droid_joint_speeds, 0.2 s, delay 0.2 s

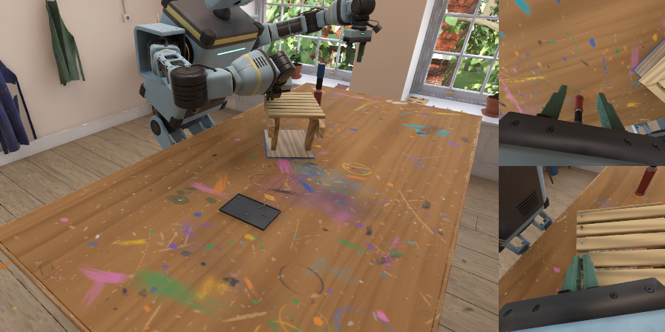R joints 115 35 -85 110 -53 71 113, 368 -20 190, -49 52 -70, 71 71 4, 6. L joints 139 60 -91 89 100 -105 1, 521 400 281, 0 -1 -100, -49 -87 0, 52. Torso joints 368. Base. Camera 974 -1011 563, -50 71 -50, 81 58 2

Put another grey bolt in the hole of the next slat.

[0.00, 0.00, 0.00, 0.00, 0.00, 0.00, 0.00, 0.81, 0.00, 0.00, 0.00, 0.00, 0.00, 0.00, 0.00, 0.53, 0.000, 0.000, 0.000, 0.00]
